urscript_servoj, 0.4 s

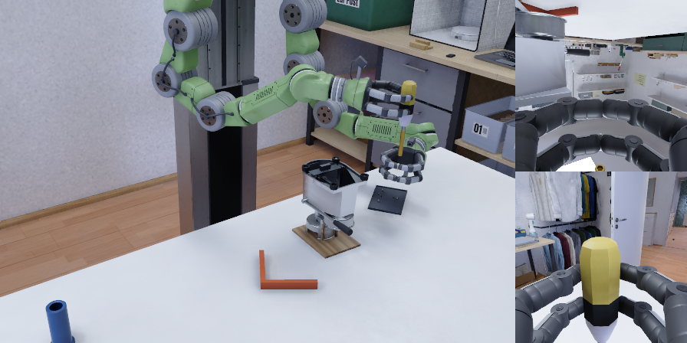R joints -21 -24 78 69 38 -47 80, 622 87 1137, 79 61 -7, 61 -79 1, 26, tips 18 -21 146, 18 21 145, -18 21 146, -18 -21 146. L joints 15 5 28 64 114 -94 -143, 624 86 942, 45 -89 -5, 89 45 -2, 0, tips 18 6 129, 18 -5 128, -18 -7 130, -18 7 130. Torso joints 657. Base. Camera 1478 -949 1597, -73 52 -45, 57 82 1
servoj([-0.3682, -0.4127, 1.3531, 1.2097, 0.6696, -0.8165, 1.3991]) # right
rq_move(202) # right
set_thumb([0.018, -0.021, 0.146]) # right
set_index([0.018, 0.021, 0.145]) # right
set_middle([-0.018, 0.021, 0.146]) # right
set_ring([-0.018, -0.021, 0.146]) # right
servoj([0.2580, 0.0889, 0.4852, 1.1204, 1.9920, -1.6410, -2.4949]) # left
rq_move(255) # left
set_thumb([0.018, 0.006, 0.129]) # left
set_index([0.018, -0.005, 0.128]) # left
set_middle([-0.018, -0.007, 0.130]) # left
set_ring([-0.018, 0.007, 0.130]) # left
set_torso([0.657])
set_base([0.000, 0.000, 0.0000])

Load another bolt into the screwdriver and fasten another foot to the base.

servoj([-0.3677, -0.4141, 1.3534, 1.2114, 0.6711, -0.8165, 1.3979]) # right
rq_move(232) # right
set_thumb([0.018, 0.011, 0.129]) # right
set_index([0.019, -0.024, 0.116]) # right
set_middle([-0.017, -0.026, 0.115]) # right
set_ring([-0.017, 0.023, 0.119]) # right
servoj([0.2585, 0.1055, 0.4762, 1.1070, 2.0109, -1.6594, -2.5188]) # left
set_thumb([0.018, 0.003, 0.127]) # left
set_index([0.018, 0.001, 0.125]) # left
set_middle([-0.018, 0.002, 0.125]) # left
set_ring([-0.018, -0.002, 0.125]) # left
set_base([0.000, 0.000, 0.0003])
